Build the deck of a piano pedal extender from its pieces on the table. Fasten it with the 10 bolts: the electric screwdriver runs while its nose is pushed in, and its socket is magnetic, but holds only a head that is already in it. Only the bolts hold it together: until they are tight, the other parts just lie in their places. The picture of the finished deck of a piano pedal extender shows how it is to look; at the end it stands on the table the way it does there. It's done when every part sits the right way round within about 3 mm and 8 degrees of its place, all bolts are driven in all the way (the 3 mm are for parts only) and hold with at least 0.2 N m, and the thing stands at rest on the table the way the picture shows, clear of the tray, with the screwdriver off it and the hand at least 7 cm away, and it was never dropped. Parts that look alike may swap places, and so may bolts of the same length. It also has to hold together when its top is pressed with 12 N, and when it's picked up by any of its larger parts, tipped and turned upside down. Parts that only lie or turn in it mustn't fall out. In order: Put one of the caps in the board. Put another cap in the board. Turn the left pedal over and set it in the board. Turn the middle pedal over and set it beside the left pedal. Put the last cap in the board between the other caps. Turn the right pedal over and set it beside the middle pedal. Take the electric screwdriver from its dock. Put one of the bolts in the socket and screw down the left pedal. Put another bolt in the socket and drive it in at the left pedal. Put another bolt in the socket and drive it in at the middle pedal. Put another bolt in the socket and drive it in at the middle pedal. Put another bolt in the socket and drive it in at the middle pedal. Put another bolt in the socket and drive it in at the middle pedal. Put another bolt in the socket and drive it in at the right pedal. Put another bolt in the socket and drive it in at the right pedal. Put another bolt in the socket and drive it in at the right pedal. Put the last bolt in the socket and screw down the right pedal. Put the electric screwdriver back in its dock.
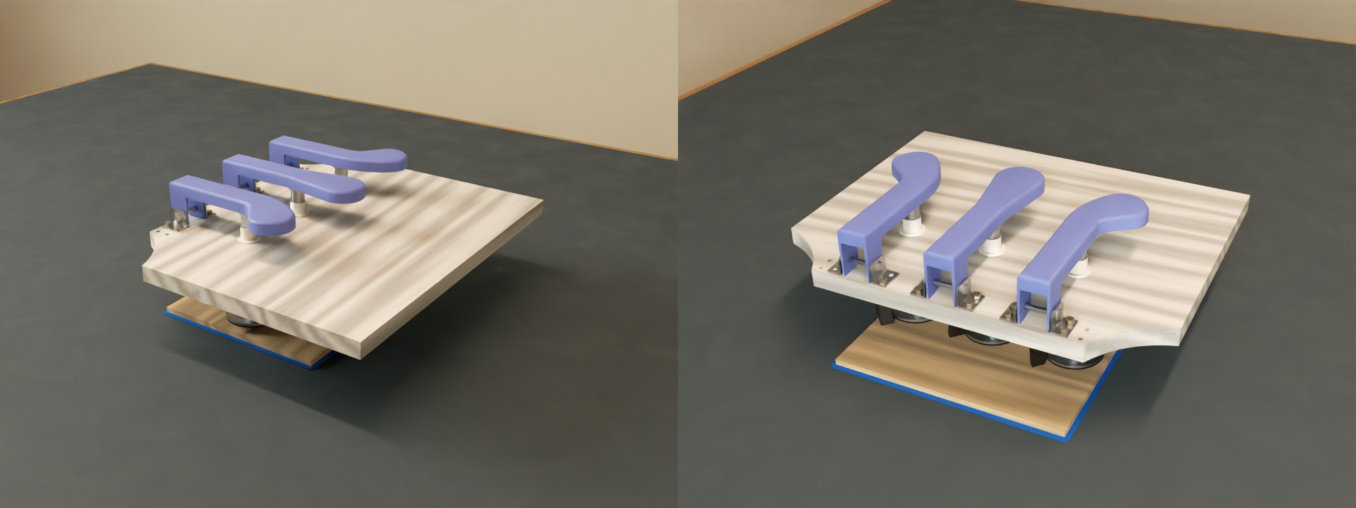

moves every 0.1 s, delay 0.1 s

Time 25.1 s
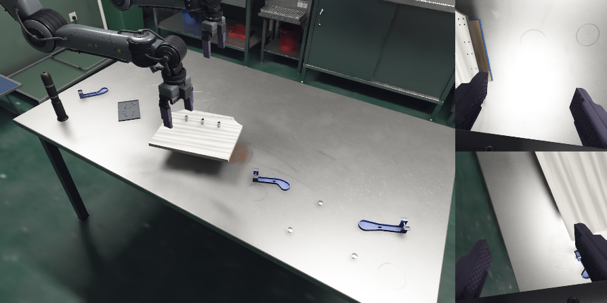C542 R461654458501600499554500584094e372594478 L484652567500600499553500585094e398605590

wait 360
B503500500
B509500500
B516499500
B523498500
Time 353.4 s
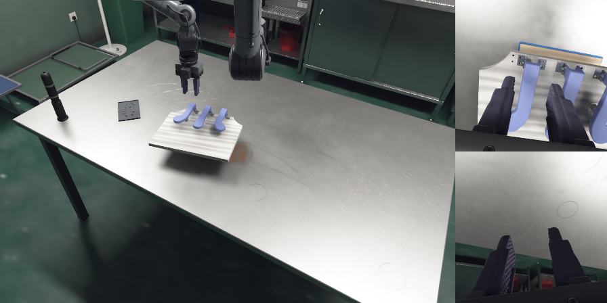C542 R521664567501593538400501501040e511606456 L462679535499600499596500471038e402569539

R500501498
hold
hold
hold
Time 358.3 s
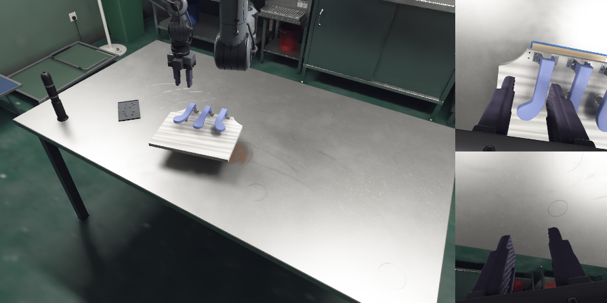C542 R511656567501594535400499504040e496598459 L452671537499600499596500471038e388561542

B510551500
B512556500
B513560500
L499500501 B513563500
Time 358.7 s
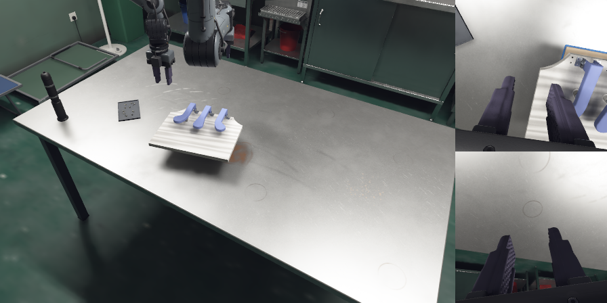C542 R491656572501594535400499504040e479598463 L432671542499600499596500471038e371561546

B513565499
B514567499
B514568500
B514567500
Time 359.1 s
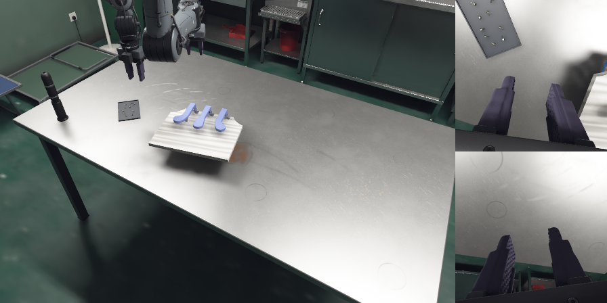C542 R459656579501594535400499505040e443598471 L400671550499600499596500471038e335561555

B514565500
L501500500 B513563500
B512560500
B511555500
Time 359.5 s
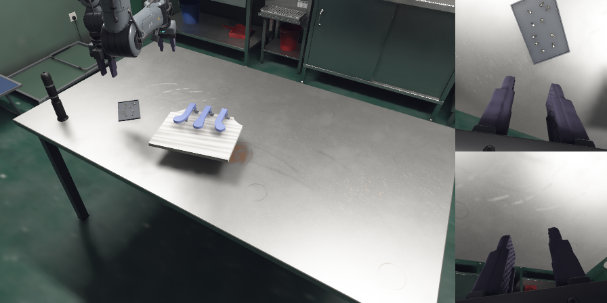C542 R430656586501594535400499505040e415598478 L371671557499600499596501471038e307561561

B511549500
B509543500
B508536500
B506529500
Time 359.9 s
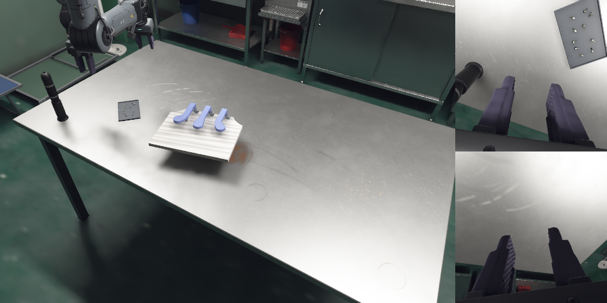C542 R409656591501594535400499505040e396598483 L350671561499600499596500471038e288561566

B504522500
B503513500
hold
hold
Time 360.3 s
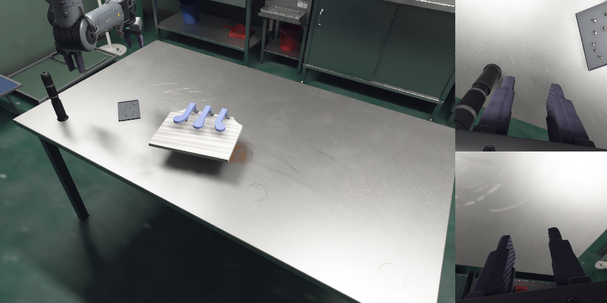C542 R401656593501594535400499505040e389598484 L342671563499600499596500471038e281561567

hold
hold
hold
hold
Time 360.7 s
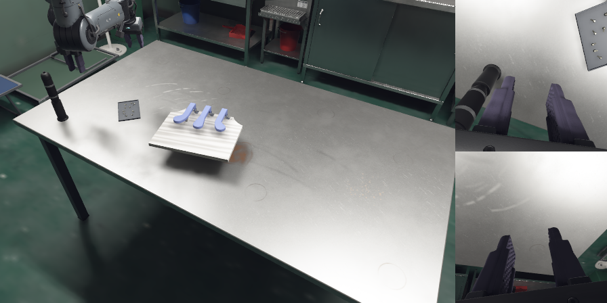C542 R402656593501594535400499505040e389598484 L342671563499600499596500471038e282561567

hold
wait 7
R500498500 L500498500
R500497500 L500497500
hold
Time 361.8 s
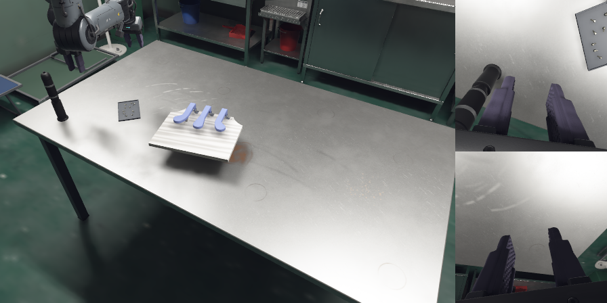C542 R401655593501594535400499505040e389598484 L342670563499600499596500471038e281561568

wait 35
R500500500500500500540
R490500495 L490501506501491499500
R477499488 L477501513502478497500
R464500482 L465502519502469495500
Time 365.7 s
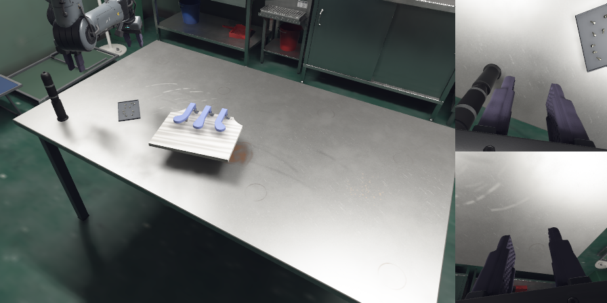C542 R399655592501594535400499505047e391598481 L339670565501600501598500481038e274562568

R459499480 L461503523502464494500
R457498480 L459503525502461493500
R456498481 L458503525501461492500e444501488
R455498480 L458503524500461491500
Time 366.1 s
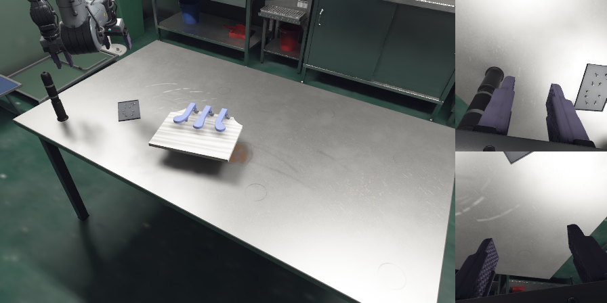C542 R383654584501594535400499505080e398596476 L324671573507600505596492528038e256563567

R456498480 L458502525500461491500
R457499479499499500500 L458503524499462490500
R456499479498498500500 L458503525498462489500
R456500478495497499500 L457502525497462489500e463497479
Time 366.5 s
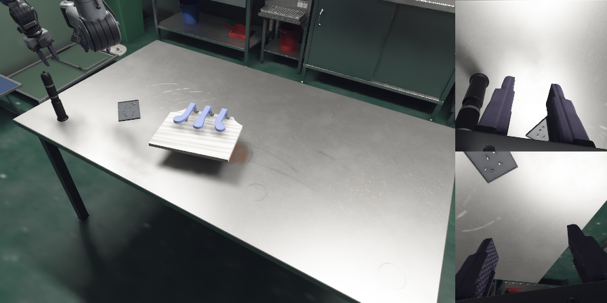C542 R364654575501594535400499504080e410594481 L305673583516598511561481577038e234564559

R456500477493495499500 L457501525497462489500
R456500477491493499500 L458502525496462488500
R455501476489492498500 L458503524495463487500
R455500476488491498500 L458502525494464487500
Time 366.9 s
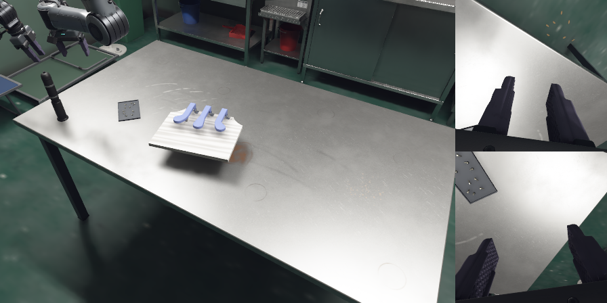C542 R342654564500597524400501496080e407596497 L284674594525595519497481598038e217563547

R455499477488491499500 L458501525493464486500
R456501477488491500500 L463502521494468487500
R458502477489491500500 L470502517495474489500e493499492
R471509483492494500500 L482501511497484493500
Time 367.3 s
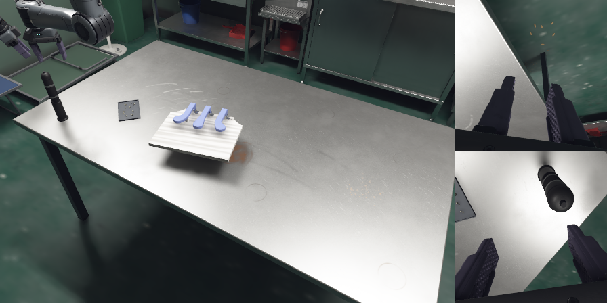C542 R324654556500600509401501484080e395598499 L269675603532592524451494587038e213563542

R486518492496497500500 L493500505499494498500
R497517496
hold
hold
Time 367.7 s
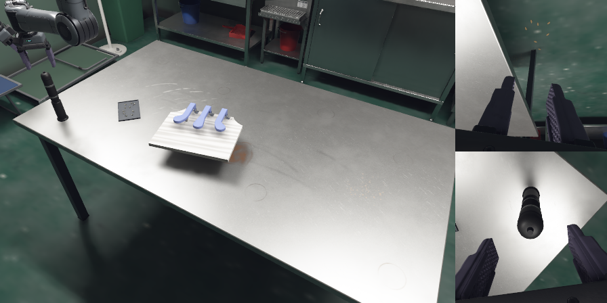C542 R316660551500600501402500478080e386598497 L265675606534590526438500579038e212563541

hold
hold
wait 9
R500503500500500500476
R500514500
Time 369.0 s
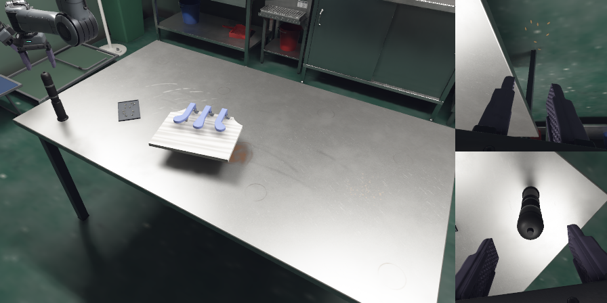C542 R316660551500600501402500478080e386598497 L265675606534590526438500579038e212563541

R500524499
R501529498
R501530499
R501528499
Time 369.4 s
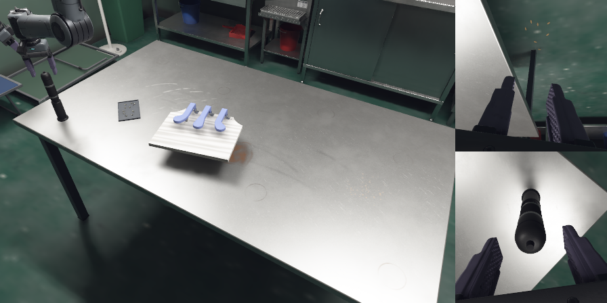C542 R317671550500600501402500478056e381598493 L265675606534590526438500579038e212563541

R500524500
R500519500
R500514500
R500507501
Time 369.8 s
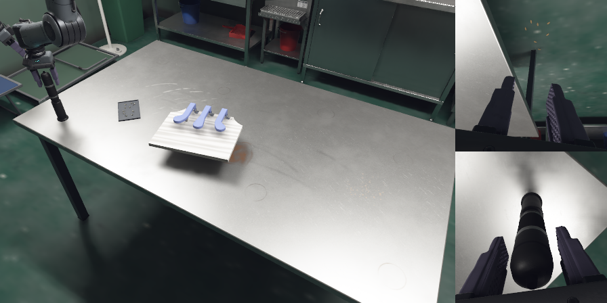C542 R317680550500600501402500478056e378598492 L265675606534590526438500579038e212563541

hold
hold
R500500500
hold
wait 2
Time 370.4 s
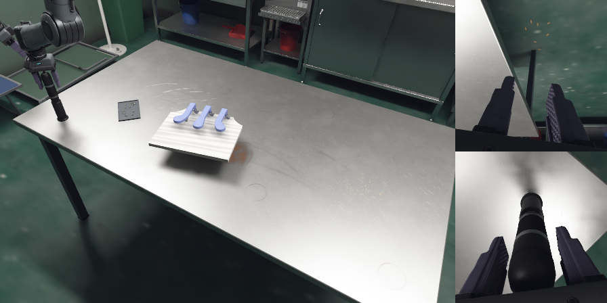C542 R317682551500600501402500478056e378597492 L265675606534590526438500579038e212563541

R500500500500500500460
R500500500500500500460
R500500500500500500460
hold
R500500500500500500460
R500500500500500500461
hold
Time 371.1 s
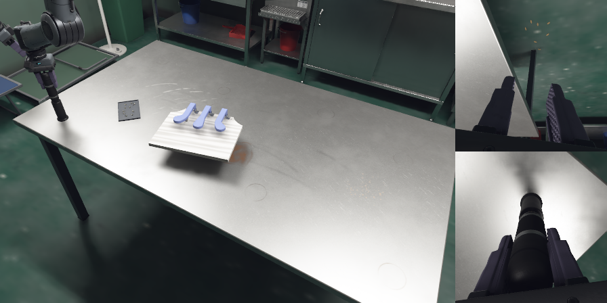C542 R317682551500600501402500478037e378597492 L265675606534590526438500579038e212563541

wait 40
R500499500
R500490500
R500479500
R500471501
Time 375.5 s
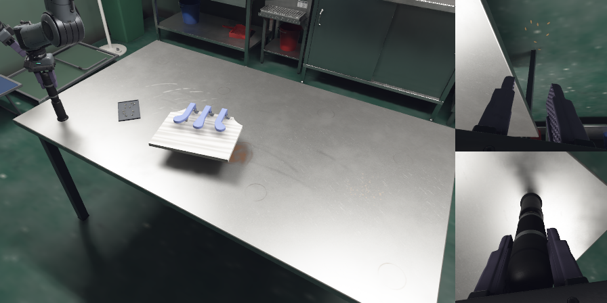C542 R317679550500600501402500478036e379598492 L265675606534590526438500579038e212563541

R500468501
R499462500
R500455500
R501451501500502500500
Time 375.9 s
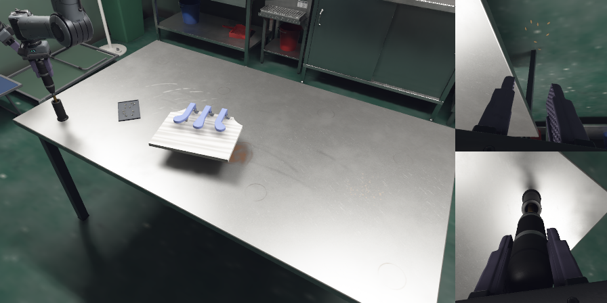C542 R317667550500600501402500478036e384598494 L265675606534590526438500579038e212563541

R504451503500505500500
R512454506500511500500
R521457510500519500500
R529462513500526500500
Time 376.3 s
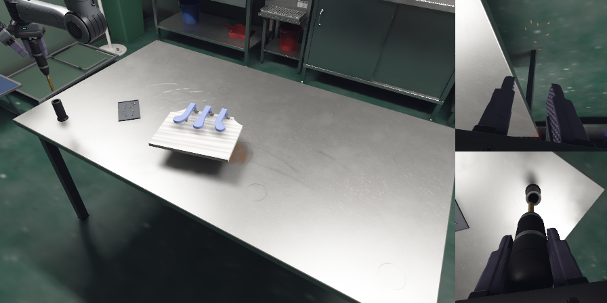C542 R319646551500600502401500487036e392598503 L265675606534590526438500579038e212563541

R534468516500531500500
R537475523500537500500
R536482530500543500500e518494518
R533492536500546500500
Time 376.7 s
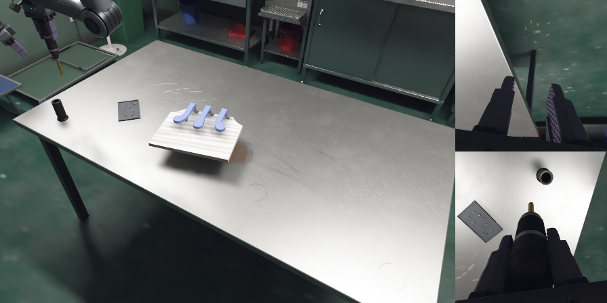C542 R334632558500600501405499532036e403596510 L265675606534590526438500579038e212563541

R529501539500546500500
R523505534500540499500
R518504528500532499500
R510502517500519500500
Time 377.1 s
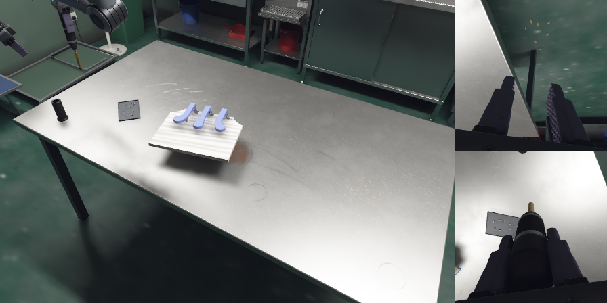C542 R348631573501600500451500587036e405594516 L265675606534590526438500579038e212563541

hold
R500499500
hold
R500499501
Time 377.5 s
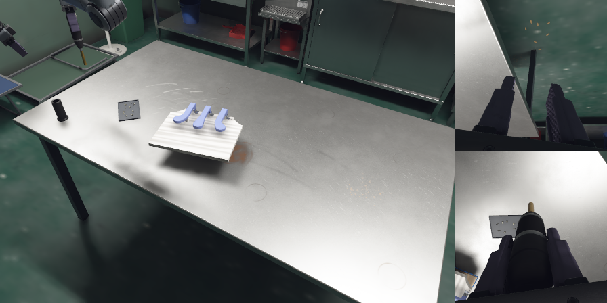C542 R349632575501600500460500592036e405594516 L265675606534590526438500579038e212563541

hold
hold
hold
B501495497
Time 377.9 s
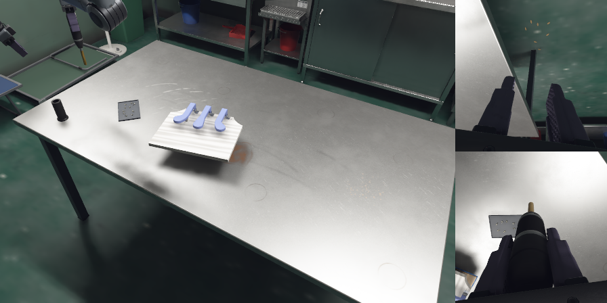C542 R349632576501600500460500592036e404594516 L265675606534590526438500579038e212563541

B503486493
B504476489
B505468485
B507460480
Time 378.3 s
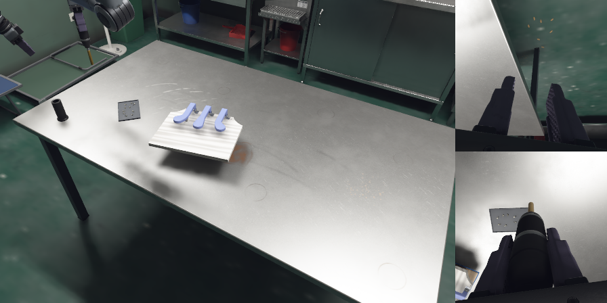C542 R359632576501600500462500593036e411594516 L275675609534590525440500580038e218563544

B508453476
B509446474
B510441472
B510437469
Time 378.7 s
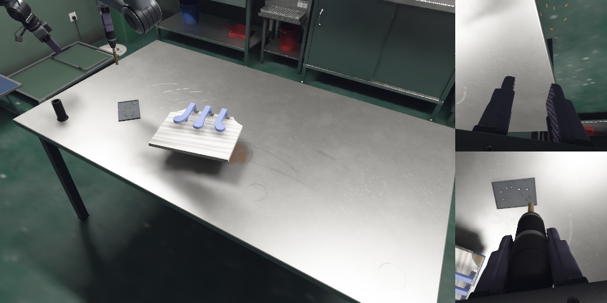C542 R391632576501600500470500596036e440594511 L311675615536590522448500585038e251563557

B510435467
B510433467
B511432467
B511433467
